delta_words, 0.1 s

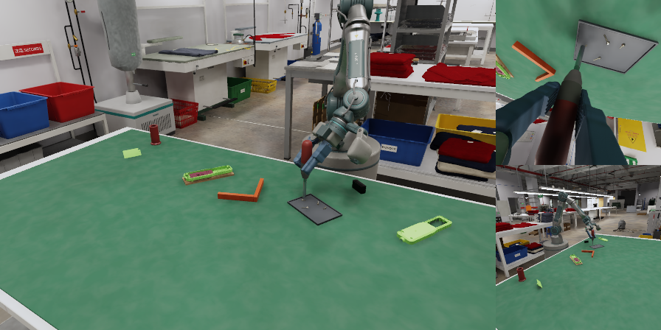R 164 462 944, -63 71 -31, 45 1 -89, 32. Base. Camera 588, -1 43 90, 100 2 0

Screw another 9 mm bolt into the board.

R left 3 down 1 near 2 tipaway 0 close 12
